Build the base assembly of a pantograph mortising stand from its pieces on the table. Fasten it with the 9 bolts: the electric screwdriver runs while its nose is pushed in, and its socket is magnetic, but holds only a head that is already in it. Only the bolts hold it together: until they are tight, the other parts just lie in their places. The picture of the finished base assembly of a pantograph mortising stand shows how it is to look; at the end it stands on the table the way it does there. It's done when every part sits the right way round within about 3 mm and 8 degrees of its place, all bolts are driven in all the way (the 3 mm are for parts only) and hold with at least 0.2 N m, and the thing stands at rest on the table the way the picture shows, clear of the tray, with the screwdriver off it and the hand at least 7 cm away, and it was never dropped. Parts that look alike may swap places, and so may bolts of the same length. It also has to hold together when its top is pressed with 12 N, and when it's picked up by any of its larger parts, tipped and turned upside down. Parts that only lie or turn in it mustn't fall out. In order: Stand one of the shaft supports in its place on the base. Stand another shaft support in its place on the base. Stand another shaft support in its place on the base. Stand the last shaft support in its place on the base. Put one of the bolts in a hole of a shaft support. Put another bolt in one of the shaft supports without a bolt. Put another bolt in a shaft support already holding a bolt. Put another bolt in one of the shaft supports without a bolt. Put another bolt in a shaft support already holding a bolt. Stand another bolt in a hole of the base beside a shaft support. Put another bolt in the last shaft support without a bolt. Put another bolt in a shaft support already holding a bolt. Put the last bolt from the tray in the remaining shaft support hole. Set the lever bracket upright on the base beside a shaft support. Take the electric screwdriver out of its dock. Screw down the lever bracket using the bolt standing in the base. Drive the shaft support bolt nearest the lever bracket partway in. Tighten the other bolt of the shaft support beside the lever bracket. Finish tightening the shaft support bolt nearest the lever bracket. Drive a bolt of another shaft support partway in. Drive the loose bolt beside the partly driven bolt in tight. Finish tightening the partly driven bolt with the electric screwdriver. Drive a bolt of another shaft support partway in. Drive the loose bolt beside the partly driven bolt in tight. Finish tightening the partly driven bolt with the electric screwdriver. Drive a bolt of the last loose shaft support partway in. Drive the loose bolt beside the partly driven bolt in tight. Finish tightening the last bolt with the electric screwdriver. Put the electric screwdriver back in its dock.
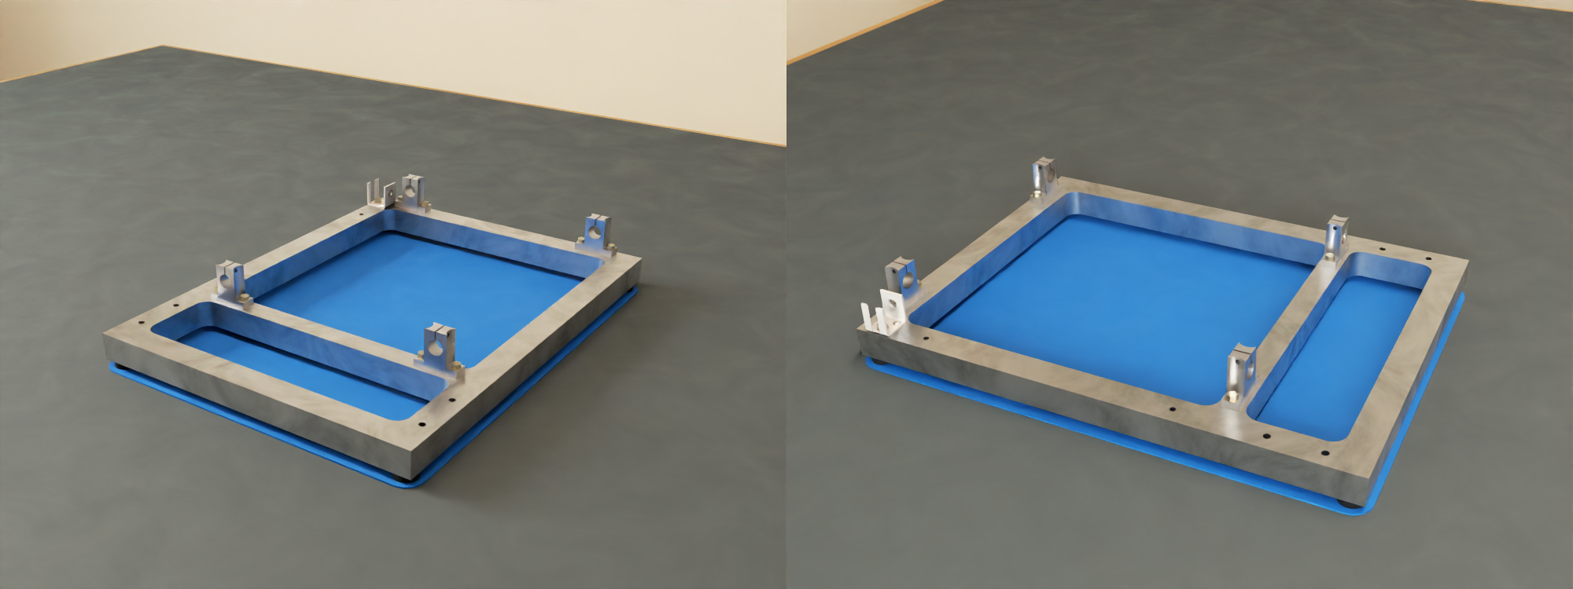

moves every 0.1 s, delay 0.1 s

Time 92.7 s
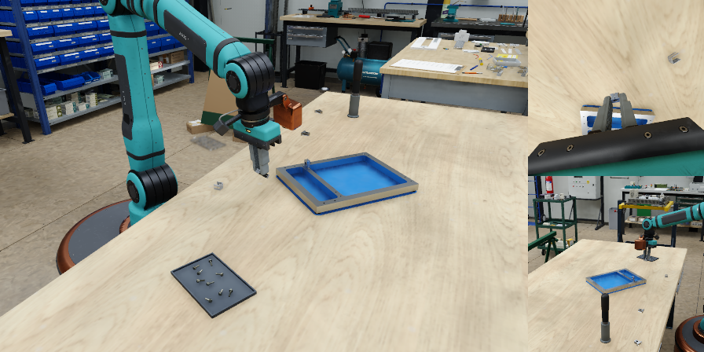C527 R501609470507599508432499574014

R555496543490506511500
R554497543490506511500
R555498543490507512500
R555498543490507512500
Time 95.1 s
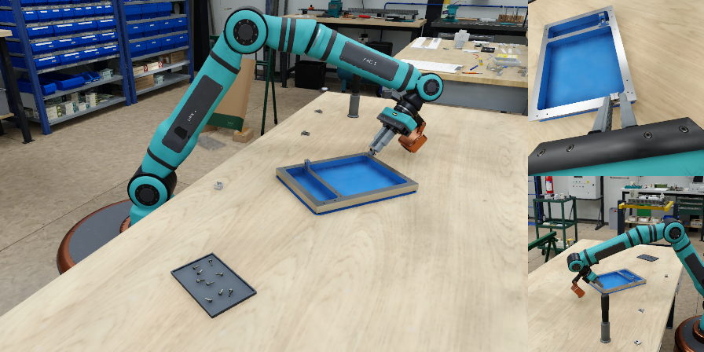C527 R581622532438574474461500592014

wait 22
R498499500
R497500500499500500500
hold
R498501500
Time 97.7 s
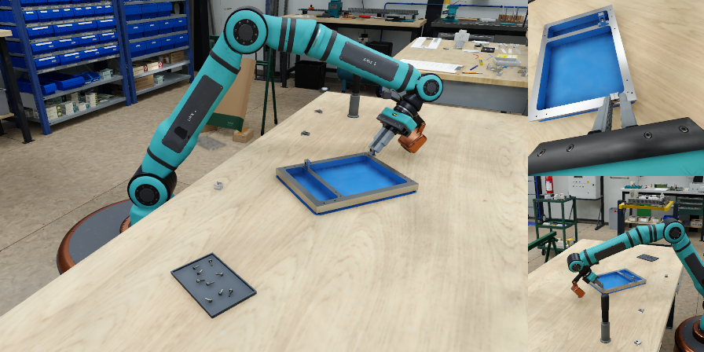C527 R581623532438574473461501592014

hold
R499501499
hold
R499501499
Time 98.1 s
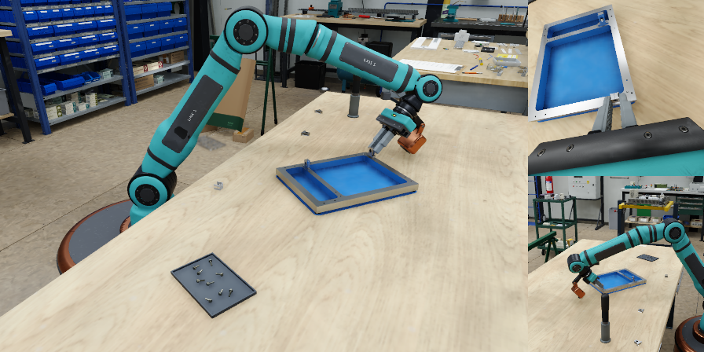C527 R580623532438574473461501592014

hold
hold
R499500500
R499500500
R499501500
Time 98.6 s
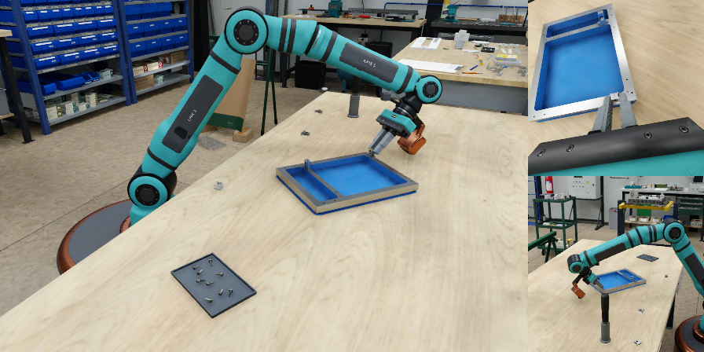C527 R580624532438574473461501592014

R499499500
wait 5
R499499499501500500514
R499499499501500500508
hold
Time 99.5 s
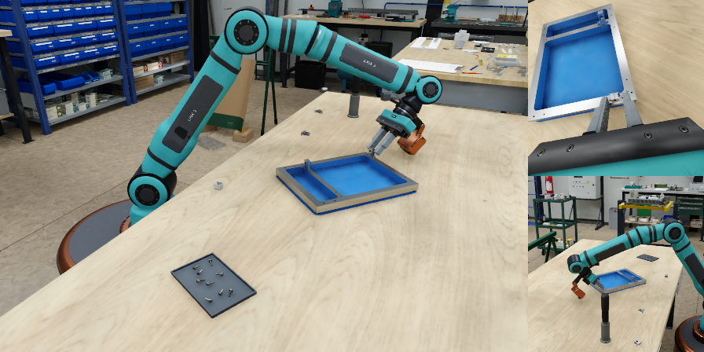C527 R581624532438574473461500592023

hold
R499498500
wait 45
R499496499
R499491500
R499484500
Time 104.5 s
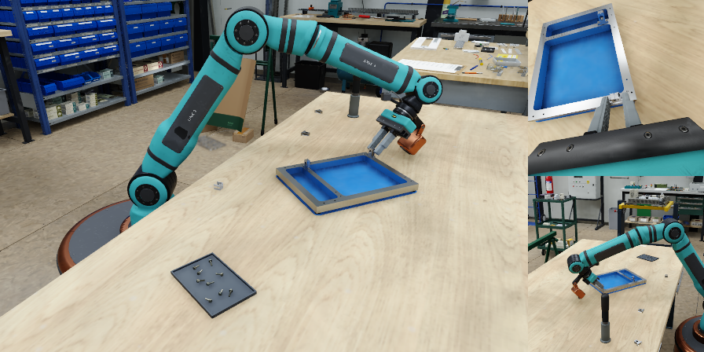C527 R581624532438574473461500592022

R498477502500499499500
R497475509501496497500
R495478519502492494500
R493484530504488491500
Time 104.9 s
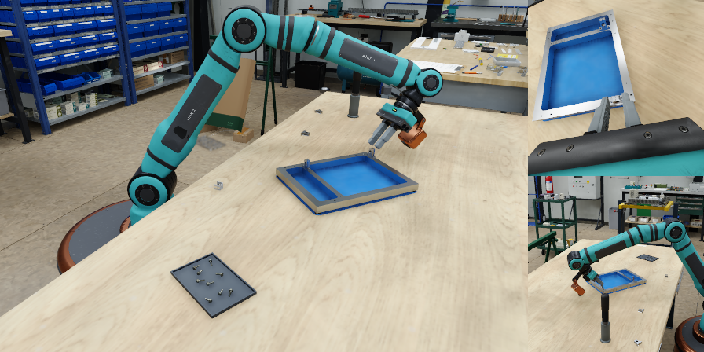C527 R580617534440575472459500591022

R491489538506484489504
R490493544508482488500
R490495547509481488500
R490497548510481488500
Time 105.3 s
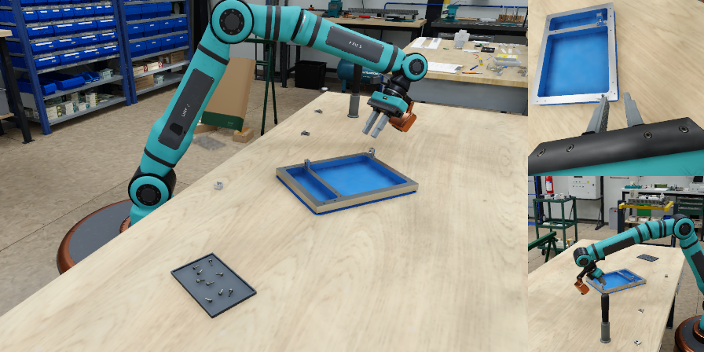C527 R578614546454583468443500583026

R490499548511481488500
R490499547511481488500
R490498546512481489500
R490499547512481490500
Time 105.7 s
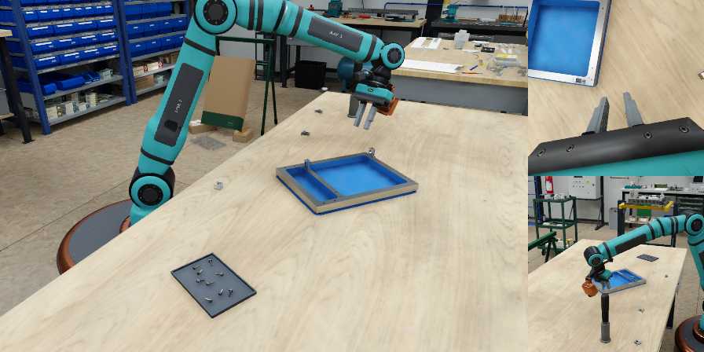C527 R576614560470590470429500570026

R489500547513481490500
R489500548514481491500
R489501548514481492500
R490501549515481493500
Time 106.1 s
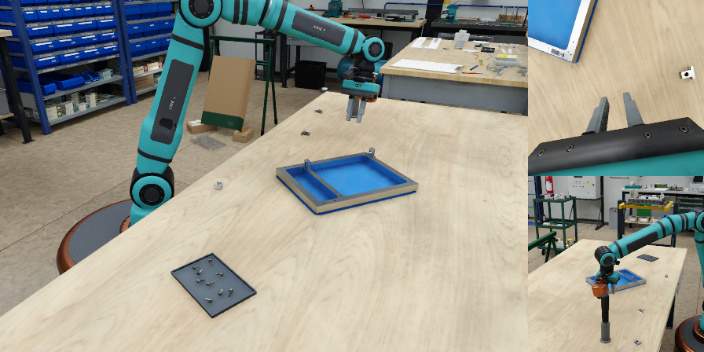C527 R573614575486596477415500553026

R490502549515482493500
R489502549515482494500
R489503547515481495500
R489503547516481496500
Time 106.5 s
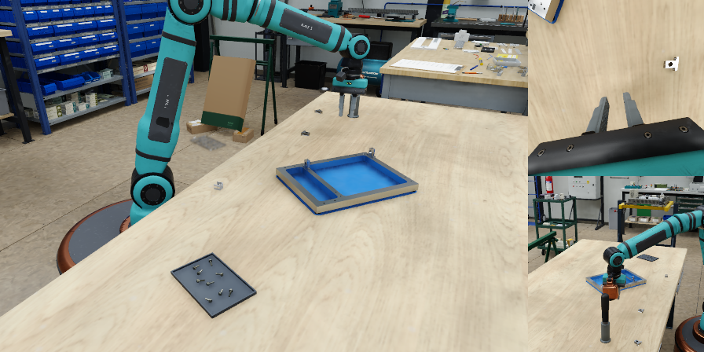C527 R569615593498600493405500532026

R490502546516481497500
R490502547516481498500
R490502549516481499500
R490503549516481499500
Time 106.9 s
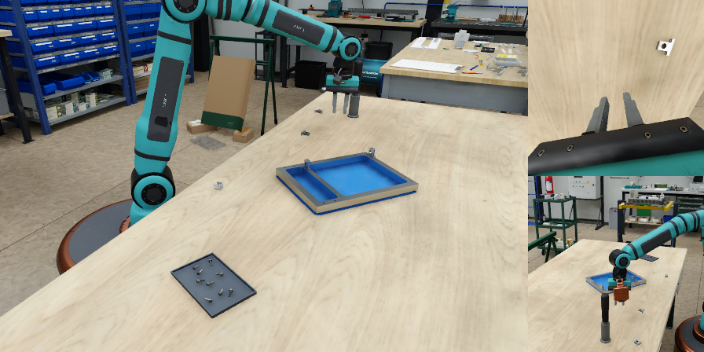C527 R567616607501600508401500513026

R490503548517481500500
R490503548517481501500
R490504549517481502500
R491504549516481503500
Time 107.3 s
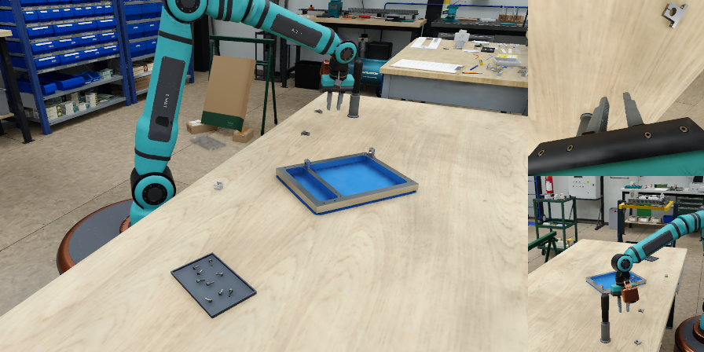C527 R563618625497596527401500489026

R491504548516481504500
R490504548515480505500
R490505547515480506500
R490504546515481506500
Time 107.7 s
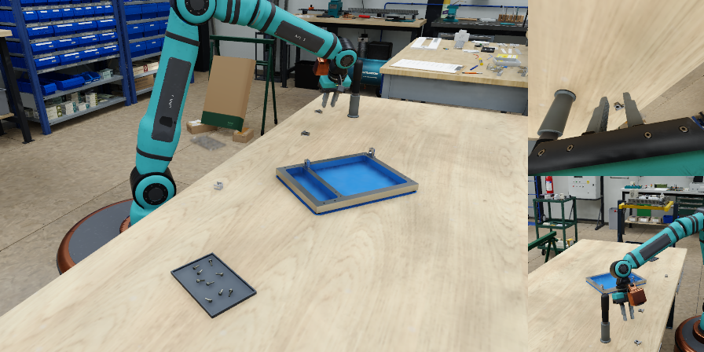C527 R561620639487591540404500471026

R490505545515482507500
R491504540513484507500
R493504535511486506500
R494503526508489505500
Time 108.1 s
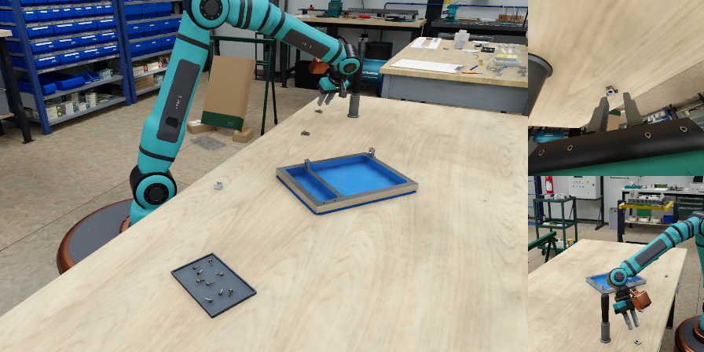C527 R558622655471582550414500450026

R495502518506492504500
R496501511
hold
hold
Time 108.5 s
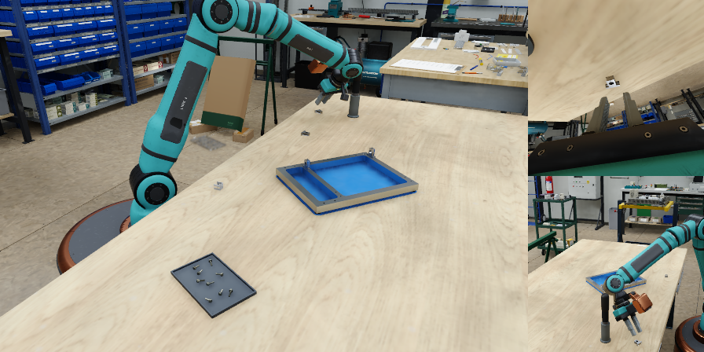C527 R557623661463577552418499443026

hold
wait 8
R499500499
R500503499
R501508499
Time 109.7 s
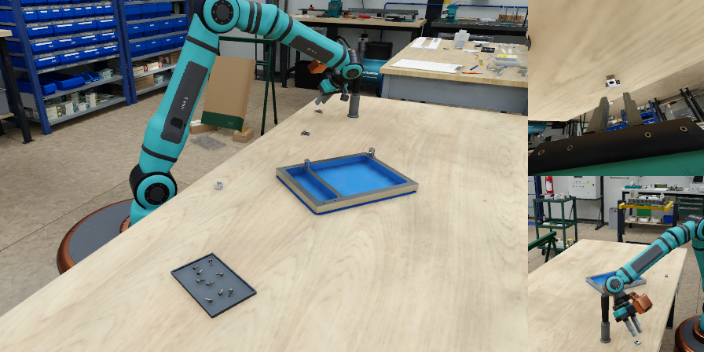C527 R557623661463577552418499442026

R502513499
R502516499
R501516499
R500514499
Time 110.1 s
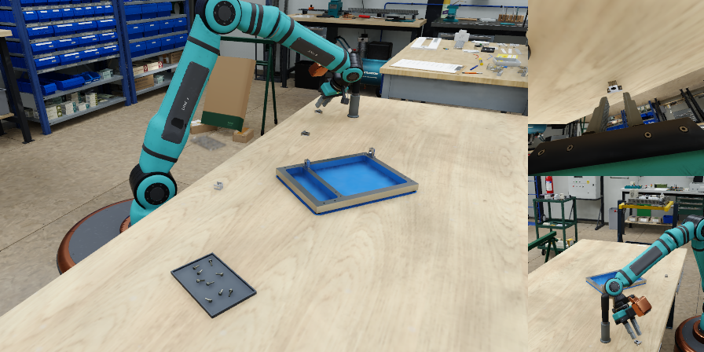C527 R557628661463577552418499442026

R500510499
R500506499
R499503499
R499502500
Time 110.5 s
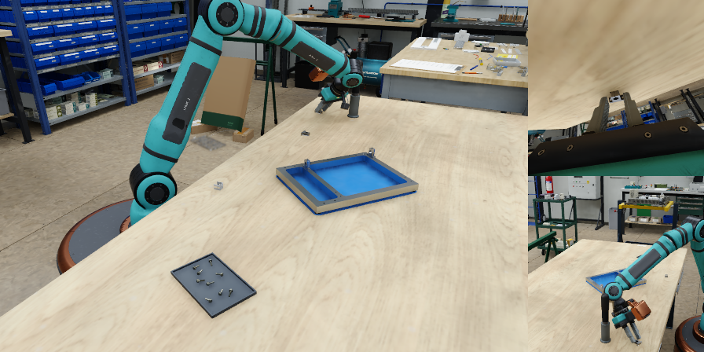C527 R558632661463577552418499442026

hold
hold
hold
hold
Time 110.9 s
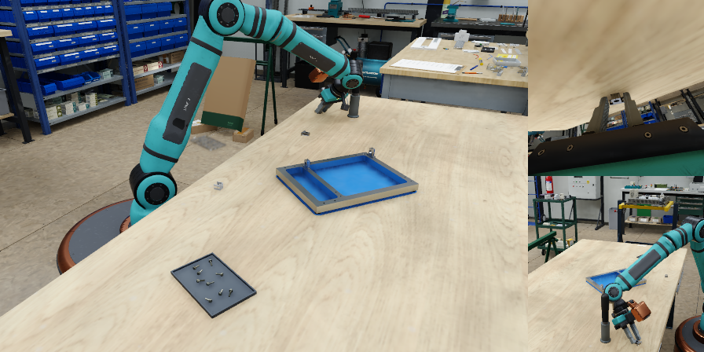C527 R558632661463577552418499442026

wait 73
R499498499500500499474
hold
hold
hold
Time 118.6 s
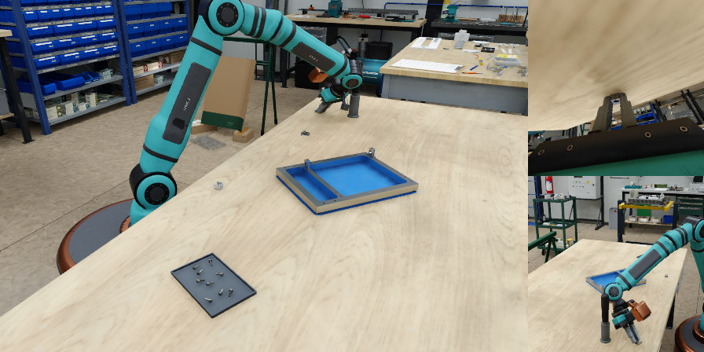C527 R558632661463577552418500442015

R499498500
R497494500
R495489499
R492482496499503500500
R489478492498507499500
